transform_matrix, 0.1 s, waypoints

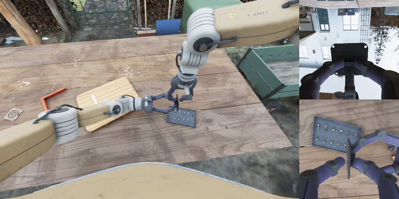R 393 -126 144, 0 0 -100, 1 100 0, 12, tips 0 -15 146, 0 14 147. L 392 -111 113, -1 -100 8, 100 -1 -1, 13, tips 0 16 145, 0 -14 146. Base. Head 0 57. Camera 91 0 610, 54 0 -84, 0 -100 0
right matrix: -1.000 0.007 -0.003 0.393 0.007 1.000 -0.005 -0.126 0.003 -0.005 -1.000 0.144; gripper: 0.012; thumb: 0.000 -0.015 0.146; index: 0.000 0.014 0.147
left matrix: -0.016 1.000 -0.013 0.392 -0.082 -0.014 -0.997 -0.111 -0.997 -0.014 0.082 0.113; gripper: 0.013; thumb: 0.000 0.016 0.145; index: 0.000 -0.014 0.146
base: 0.000 0.000 0.000
head: -0.001 0.994

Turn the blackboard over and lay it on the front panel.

right matrix: -1.000 0.000 0.001 0.392 0.000 1.000 -0.015 -0.126 -0.001 -0.015 -1.000 0.159; gripper: 0.014; thumb: 0.000 -0.016 0.146
left matrix: -0.012 1.000 -0.013 0.392 -0.078 -0.013 -0.997 -0.111 -0.997 -0.011 0.079 0.113; gripper: 0.000; thumb: 0.000 0.008 0.143; index: 0.000 -0.003 0.142
base: 0.000 -0.001 0.000
head: -0.012 0.993
